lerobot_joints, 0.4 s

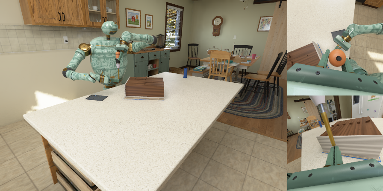R joints 58 36 -60 94 -68 53 -89, 510 -7 874, -1 98 -21, 100 1 0, 2. L joints 121 30 -88 107 120 -77 40, 508 3 1059, 26 -46 -85, -88 -48 -1, 35. Torso joints 229. Base. Camera 1854 -268 1240, -88 33 -35, 35 94 0
{"right_j1.pos": 57.6, "right_j2.pos": 36.2, "right_j3.pos": -59.7, "right_j4.pos": 93.6, "right_j5.pos": -68.0, "right_j6.pos": 52.9, "right_j7.pos": -89.1, "right_grip.pos": 2, "left_j1.pos": 121.4, "left_j2.pos": 30.2, "left_j3.pos": -88.0, "left_j4.pos": 107.4, "left_j5.pos": 120.4, "left_j6.pos": -77.5, "left_j7.pos": 40.3, "left_grip.pos": 32, "t1.pos": 229.1, "forward.pos": 0.0, "left.pos": 0.0, "turn_left.pos": 0.0}

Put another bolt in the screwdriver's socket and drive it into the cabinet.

{"right_j1.pos": 55.1, "right_j2.pos": 35.0, "right_j3.pos": -57.1, "right_j4.pos": 93.0, "right_j5.pos": -65.0, "right_j6.pos": 53.4, "right_j7.pos": -93.1, "right_grip.pos": 3, "left_j1.pos": 121.4, "left_j2.pos": 29.9, "left_j3.pos": -88.1, "left_j4.pos": 107.1, "left_j5.pos": 121.0, "left_j6.pos": -77.7, "left_j7.pos": 40.3, "left_grip.pos": 0, "t1.pos": 229.2, "forward.pos": 0.0, "left.pos": -0.1, "turn_left.pos": 0.0}
